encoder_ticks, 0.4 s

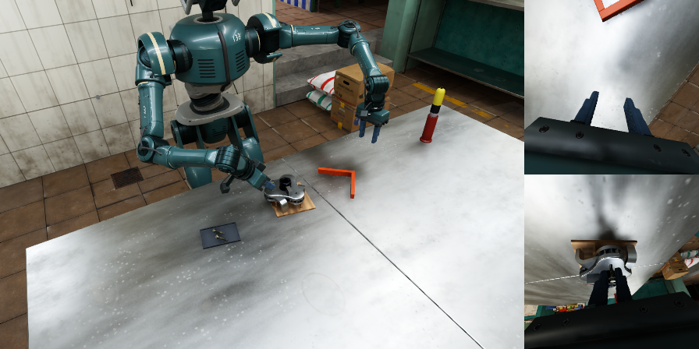R joints 43 20 -39 81 -105 84 120, 503 -37 86, -5 65 -76, -99 -11 -2, 13. L joints 92 68 -109 90 -89 73 -57, 458 422 92, 0 1 -100, -98 -19 0, 46. Torso joints 372. Base. Camera 1256 -461 806, -70 37 -62, 49 87 -3
2535,2279,1599,2974,857,2999,3413,13,3098,2819,810,3071,1031,2883,1402,46,372,0,0,2048

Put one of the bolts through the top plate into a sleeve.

2530,2277,1596,2968,854,2991,3406,0,3098,2820,809,3072,1030,2883,1403,46,372,0,0,2048
